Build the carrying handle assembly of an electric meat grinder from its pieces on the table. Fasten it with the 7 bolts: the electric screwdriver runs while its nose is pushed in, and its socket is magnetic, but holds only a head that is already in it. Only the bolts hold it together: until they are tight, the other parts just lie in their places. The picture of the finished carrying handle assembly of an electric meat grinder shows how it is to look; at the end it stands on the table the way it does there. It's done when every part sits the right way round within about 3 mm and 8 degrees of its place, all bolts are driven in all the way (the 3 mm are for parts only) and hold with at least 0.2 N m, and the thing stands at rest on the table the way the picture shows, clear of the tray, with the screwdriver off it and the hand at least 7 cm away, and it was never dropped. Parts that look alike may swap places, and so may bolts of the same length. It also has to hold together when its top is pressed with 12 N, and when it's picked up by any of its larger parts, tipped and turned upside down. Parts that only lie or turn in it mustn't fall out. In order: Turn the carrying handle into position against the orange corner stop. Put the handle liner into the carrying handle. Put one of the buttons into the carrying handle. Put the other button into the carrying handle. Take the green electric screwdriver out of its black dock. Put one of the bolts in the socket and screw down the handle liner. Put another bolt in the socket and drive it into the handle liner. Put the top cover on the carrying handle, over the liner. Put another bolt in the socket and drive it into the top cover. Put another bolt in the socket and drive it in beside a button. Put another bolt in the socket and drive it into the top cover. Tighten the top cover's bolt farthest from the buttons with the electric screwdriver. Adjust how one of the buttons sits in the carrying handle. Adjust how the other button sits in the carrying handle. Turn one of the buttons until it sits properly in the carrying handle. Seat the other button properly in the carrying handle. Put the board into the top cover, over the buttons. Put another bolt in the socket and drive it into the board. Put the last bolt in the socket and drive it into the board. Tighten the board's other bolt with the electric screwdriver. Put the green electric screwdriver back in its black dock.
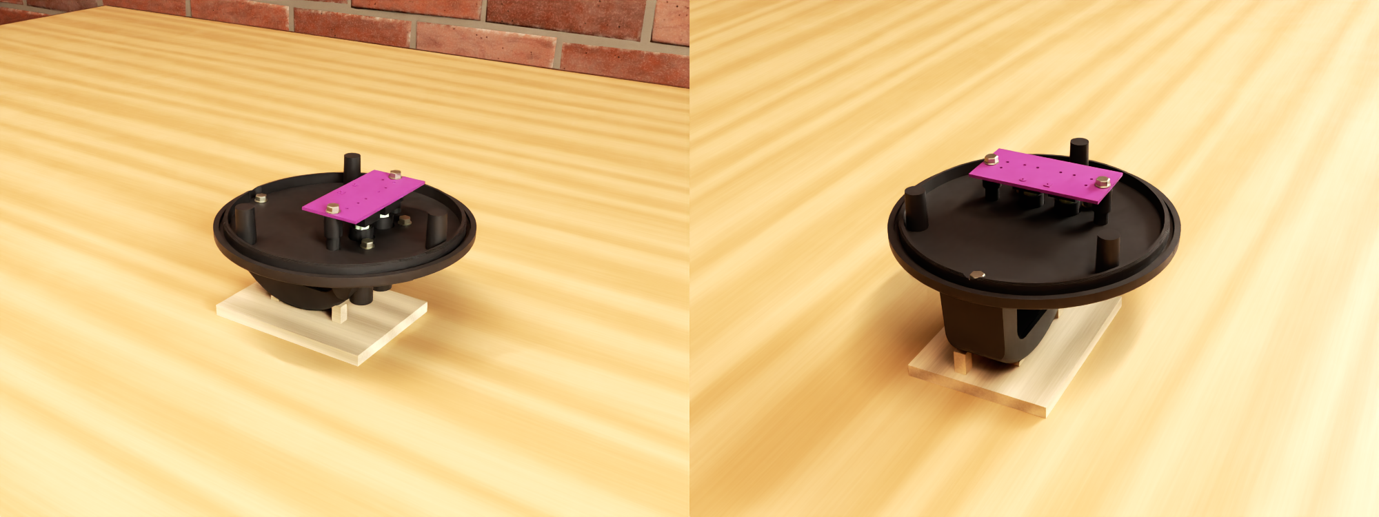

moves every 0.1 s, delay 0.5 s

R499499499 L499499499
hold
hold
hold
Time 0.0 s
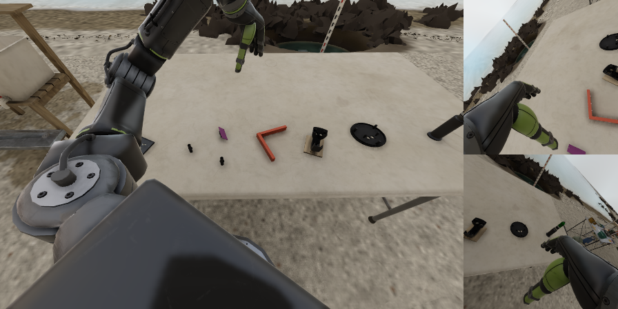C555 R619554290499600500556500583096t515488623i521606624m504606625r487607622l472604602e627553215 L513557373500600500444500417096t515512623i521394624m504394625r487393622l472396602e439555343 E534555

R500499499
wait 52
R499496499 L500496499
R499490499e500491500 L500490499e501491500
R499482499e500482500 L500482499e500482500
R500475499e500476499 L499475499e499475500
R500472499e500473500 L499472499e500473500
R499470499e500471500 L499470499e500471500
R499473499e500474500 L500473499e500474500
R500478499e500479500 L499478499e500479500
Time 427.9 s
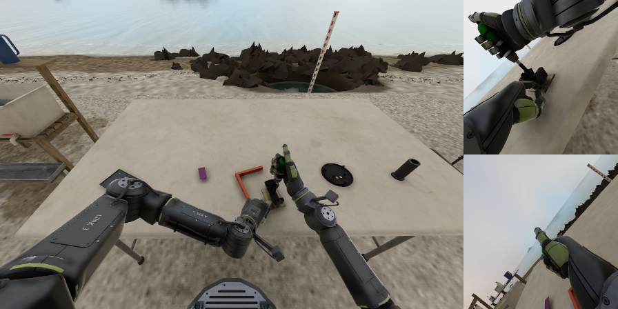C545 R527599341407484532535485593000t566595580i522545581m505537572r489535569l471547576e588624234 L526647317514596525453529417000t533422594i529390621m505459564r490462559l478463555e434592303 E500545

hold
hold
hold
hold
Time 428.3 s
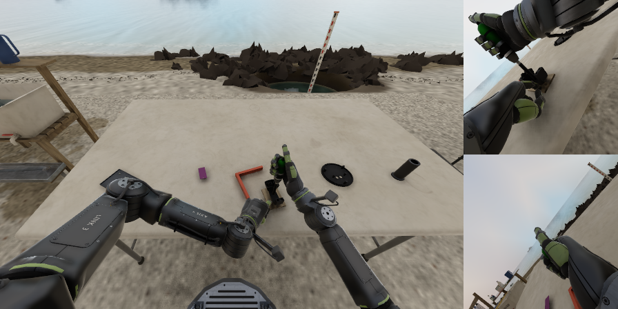C545 R527599341407484532534485593000t566595579i522545581m505537572r489534569l471547576e588624234 L526647317514596525453529417000t533422594i529390621m505459564r490462559l478463555e434592303 E500545

hold
hold
hold
hold
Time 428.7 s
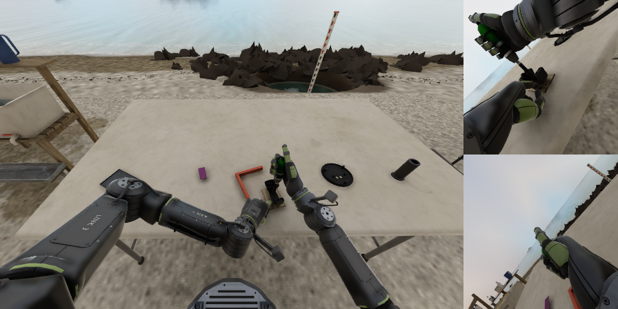C545 R527599341407484532535485593000t566595579i522545582m506537572r489534569l471547576e588624234 L526647317514596525453529417000t533422594i529390621m505459564r490462559l478463555e434592303 E500545

hold
hold
hold
hold
hold
hold
hold
hold
hold
Li498515504
hold
hold
hold
hold
Li499515504
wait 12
Ri500501499m500502501r499502501
R500501500
R500498500
R500496500
R499493501i500499497m500500496r500500497
R499488501
R498484500r500500497
R499481499
R500477500
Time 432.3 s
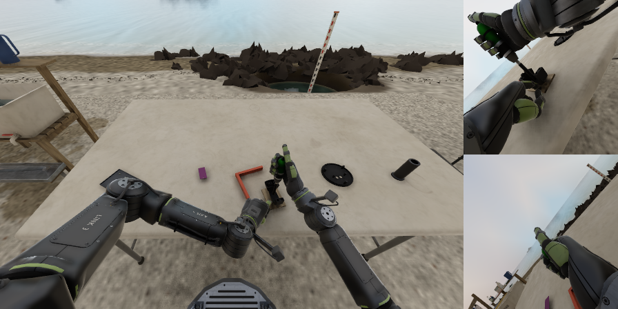C545 R527598341407484532535485593000t566595580i522546582m506537574r488535571l471547576e590624234 L526647317514596525453529417000t533422594i529390621m505459564r490462559l478463555e434592303 E500545

R503474500 L498505498
R507473500 L498504498
R518471501 L498497499e502493504
R528470502 L499488500i500514504
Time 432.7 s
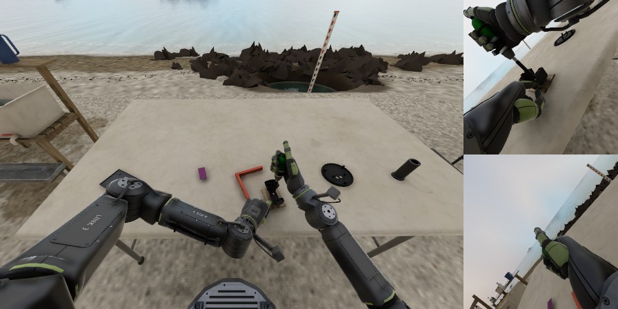C545 R527594341407483532535485593000t566595580i522545581m506536572r489534569l471547576e596620238 L526647317515596525453529417000t533422594i529391621m505459564r490462559l478463555e434592303 E500545

R531469502 L499474500
R528471502 L498459500i500505501e498478510
R518479501 L493455500i500492498
R508490500 L487459499i500486496e489475508
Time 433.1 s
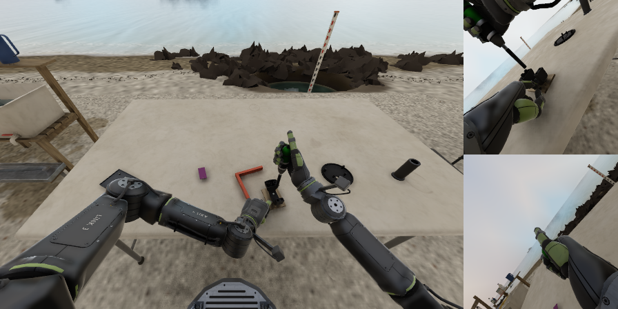C545 R530583342407483532535485593000t566595580i522545581m506536572r489534569l471547576e609609244 L526647317514596525453528417000t533422594i529391622m505459564r490462559l478463555e434591304 E500545

L483471499i500489497
L482482499i500493498
L488492499
hold
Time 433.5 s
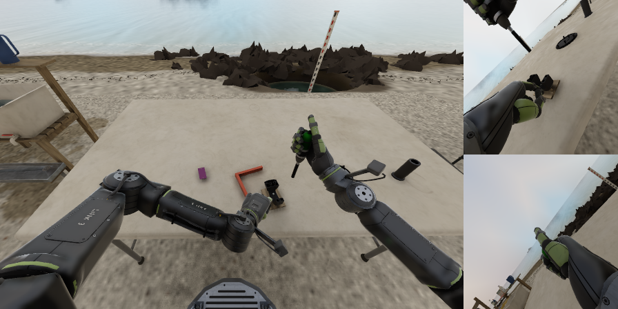C545 R542571343407483532535485593000t566595580i522545581m506536572r489534569l471547576e618599243 L525634317513596523452527416000t533422594i528405625m505459564r490462559l478463555e432583307 E500545

L499499499
hold
hold
hold
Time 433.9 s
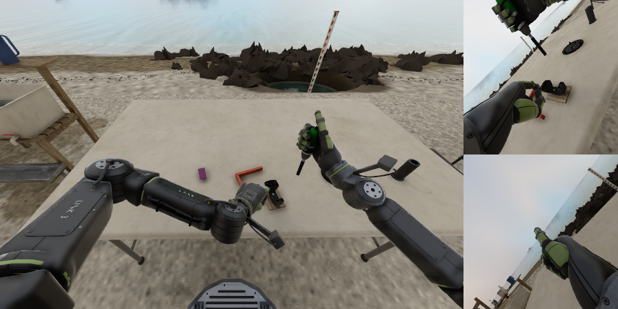C545 R543571343407483532535485593000t566595580i522545581m506536572r489534569l471547576e618599243 L518624317513597523452526416000t533422594i528391622m505459564r490462559l478463555e426578308 E500545

hold
hold
hold
hold
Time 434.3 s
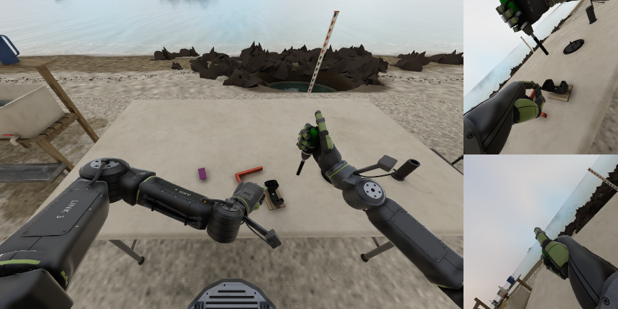C545 R544571343407483532535485593000t566595580i522545581m506536572r489534569l471547576e618599243 L518624317513597523452526416000t533422594i529390622m505459564r490462559l478463555e426578308 E500545

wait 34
Lt500501502
Lt499514515i496501501m500500501
Lt495541529i492502502m500499504r500500502
Lt489567529i491504502m501499506r500499504l500499502
Lt487569515i492504501m501498508r500499505l501499504
Lt487551501i494503501r500499504
Lt492529495m500498504r500498504l500499503
hold
Ll500499501
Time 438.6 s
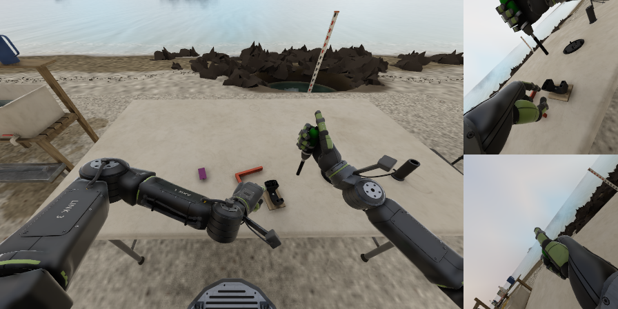C545 R544571343407483532535485593000t566595580i522545581m506536572r489534569l471547576e618599243 L518624317513597523452526416019t528459623i521392623m506459568r490462561l478462555e426578308 E500545

hold
Lt500494501i500506501
L496497501t500484501i500516500
L492495502t500484499i500516497
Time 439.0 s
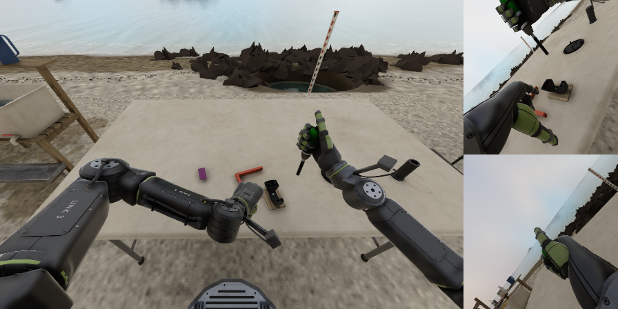C545 R544571343407483532535485593000t566595580i522545581m506536572r489534569l471547576e618599243 L518624317513597523452526416070t516511623i515394624m506457574r490460566l478461560e426578308 E500545

L480494506499500500500t500488495i500514491
L468496510498500501500t500489488i501513484e465487493
L457498512498500501500t500489485i501511487
L453500512498500501500t500489487i501510492e451484481
L451502513498500501500t501488493i501509498
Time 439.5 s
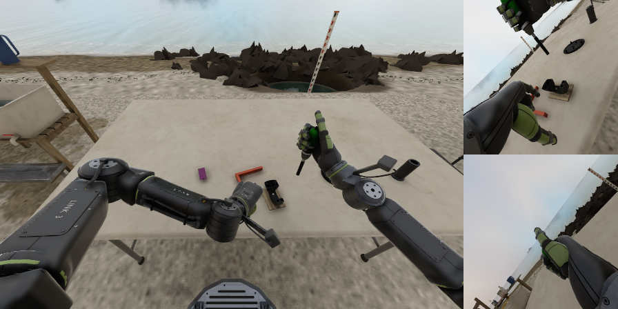C545 R544571343407483532535485593000t566595580i522545581m506536572r489534569l471547576e618599243 L517623318513597523452526416050t516499624i515410624m506456574r490460566l479461560e424577307 E500545

L451503515498500501500t501491498i501512500
L451503516498500501500t501489499i501512500
L452502516498500501500t501493500i501505500e462481470
L452501516498500501500t501495500i501504500
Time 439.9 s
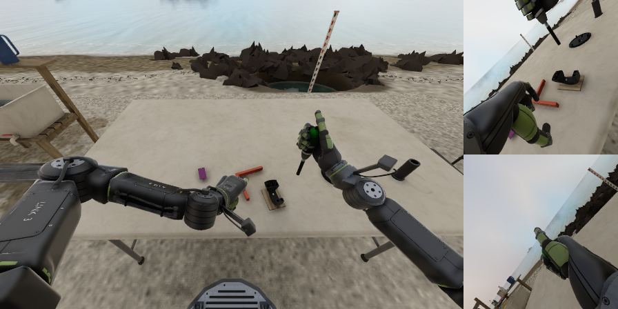C545 R543570343407483532535485593000t566595580i522545581m506536572r489534569l471547576e618599243 L500622323511597520452523415028t516484609i516425608m506456574r490460566l479461560e407571302 E500545

L451500516498500501500t500495500
L451501515497500502500t499502499i500504498r500500499l500500499
L452501515t500496497i501509496m500500497r500500497l500500498
L452500515498500501500t501491495i502513493l501500497
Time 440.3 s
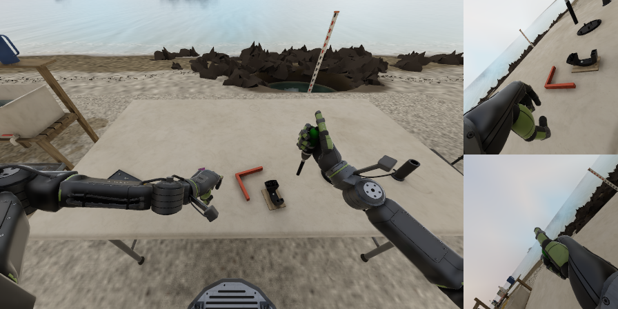C545 R544571343407483532535485593000t566595580i522545581m506536572r489534569l471547576e618600243 L480624330510598517451520415009t517472606i518438608m506456574r490460566l479461560e389565289 E500545

L452499516498500501500i502510495m500500497r500500497
L452499516498500501500t500503503i499493504m500500502r500500502l500500502
L452500515498500502500t499503503r500500502l500500502e493486486
Re500502500 L452500514498500502500
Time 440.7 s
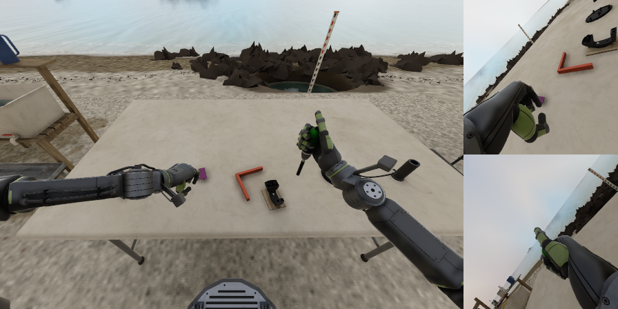C545 R544571343407483532535485593000t566595580i522545581m506536572r489534569l471547576e618600243 L459625337508599514451516414005t517469606i519442606m506456574r490459565l478461559e378558276 E500545

L452500514498500501500t500500501i499497501r500500501e496491490
Re504500502 L452502513497500501500
R500497498501500499500 L453498516498500502500e499497497
Re504500502 L453502514497500502500
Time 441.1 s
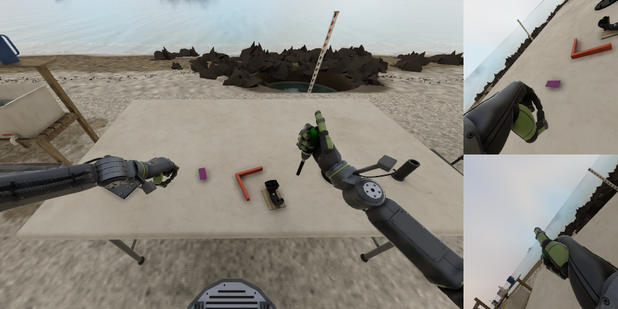C545 R544571343407483532535485593000t566595580i522545581m506536572r489534569l471547576e618600243 L438625343506599510451512414001t518466606i519443607m506457573r490460565l479461559e373553267 E500545

R501496499 L454499516e501501502
L453504514498501502500
L453501516498501502500
L454503514
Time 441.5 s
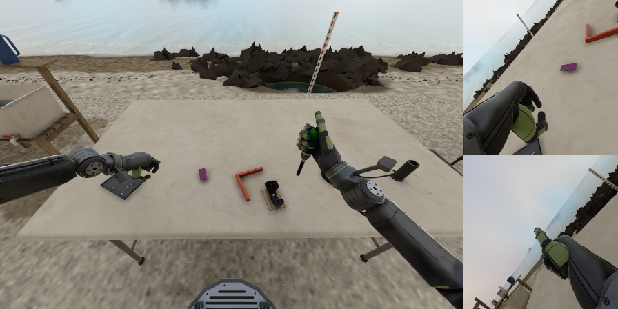C545 R545573343407483532534485593000t566595580i522545581m506536572r489534569l471547576e619603242 L418629348505600506451508413002t517466606i518440608m506456574r490460566l479461559e373554262 E500545

L455502514498500502500
L458503512498500502500
L463504511
L473506508499500501500
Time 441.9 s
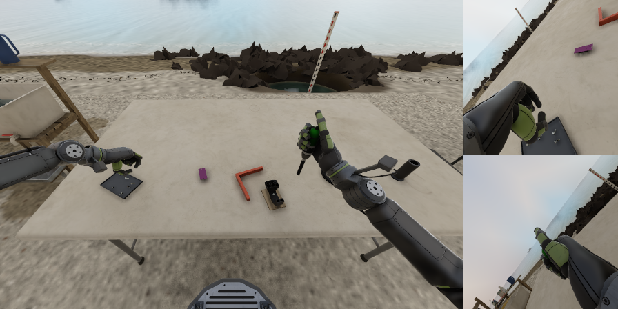C545 R545572343407483532534485593000t566595580i522545581m506536572r489534569l471547576e619602242 L397629355503600503451504413002t517466606i518440608m506456574r490460566l479461559e374555264 E500545

L485506505
L494503502
L498500500
hold
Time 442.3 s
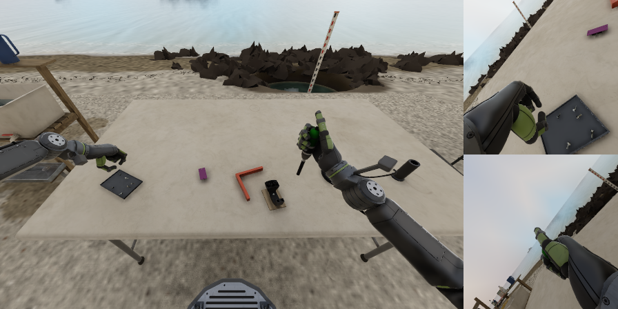C545 R545572343407483532534485593000t566595580i522545581m506536572r489534569l471547576e619602242 L379630361502600501450502413002t517466606i518440608m506456574r490460566l479461559e377560271 E500545

hold
hold
hold
hold
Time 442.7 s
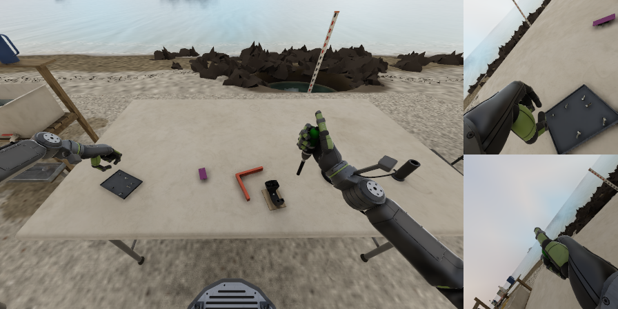C545 R545572342407483532534485593000t566595580i522545581m506536572r489534569l471547576e619602242 L375633362501600500450501413002t517466606i518440608m506456574r490460566l479461559e379562274 E500545

Lt500505506i498493508
Lt500516515i497478517
Lt501532517i496463515
Lt499536511i498467507
Lt498529502i501477499
Lt497516498
hold
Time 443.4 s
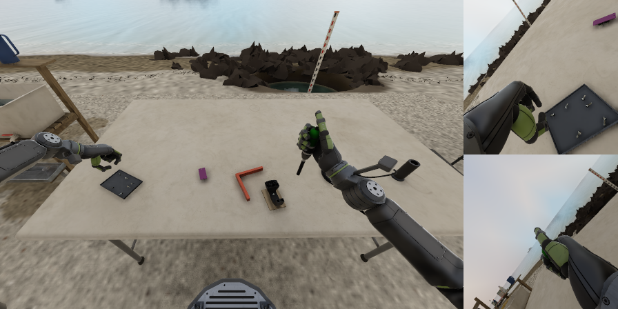C545 R545572343407483532534485593000t566595580i522545581m506536572r489534569l471547576e619602242 L375633362501600500450501413013t518472614i516431618m506456574r490460566l479461559e379562274 E500545

hold
hold
Lt500497501i500502501
L501499499500499501500t500490501i499505501
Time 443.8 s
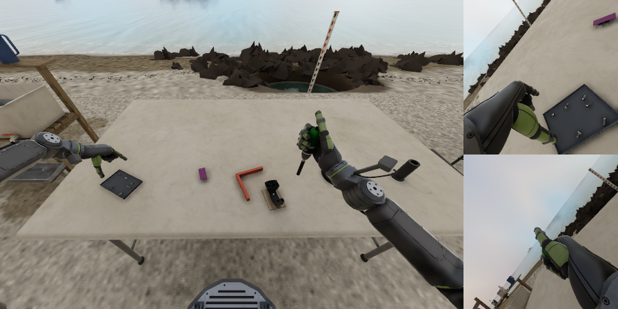C545 R545572343407483532534485593000t566595580i522545581m506536572r489534569l471547576e619602242 L375633362501600500450501413068t516509624i515396624m506456574r490460566l479461559e379562274 E500545

L501500499500497501500t500491501
L500501499500493500500t500494500i500506500
L500502500500489500500t500495500i500506500
L501503499500487500500t500494500i500505500
L501505499500486500500t500494500i500506500
L501506499500485500500t500494500i500506500
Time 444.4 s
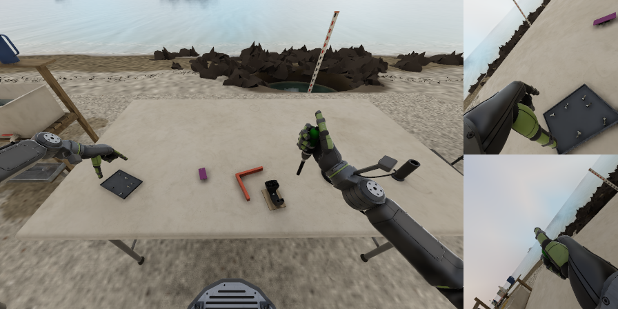C545 R545572343407483532534485593000t566595580i522545581m506536572r489534569l471547576e619602242 L375633362500600500451500413062t515505624i515399625m506456574r490460566l479461559e379561274 E500545

L501505499501484500500t500494500i500506500
L501505499501484500500t500494500i500506500
L500506499500485500500t500495500i500506500
L501507499500488500500t500495500i500506500
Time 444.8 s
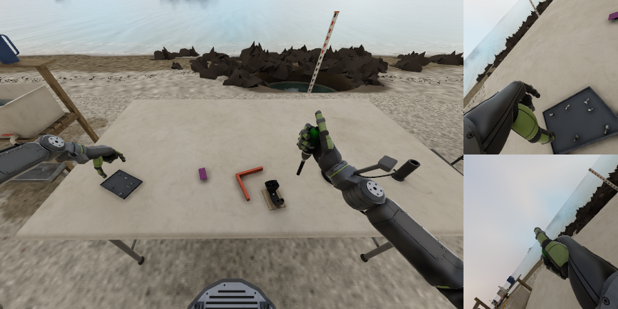C545 R545572343407483532534485593000t566595580i522545581m506536572r489534569l471547576e619602242 L375635362501600500466500406052t515498624i515406625m506456574r490460566l479461559e378560272 E500545

L501507499500491501500t500496500i500505500
L501506499500495501500t500497500i500505500
L500504499500498500500t500497500i500505500
Lt500497500i500505500
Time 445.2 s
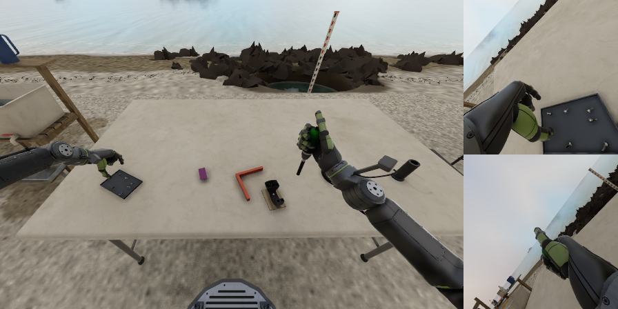C545 R545572342407483532534485593000t566595580i522545581m506536572r489534569l471547576e619602242 L375638362501600500489500401041t515491624i515414625m506456574r490460566l479461559e377558271 E500545

L500500499t500496500i500505500
Lt500496500i500505500
Lt500496500i500505500
Lt500496500i500504500
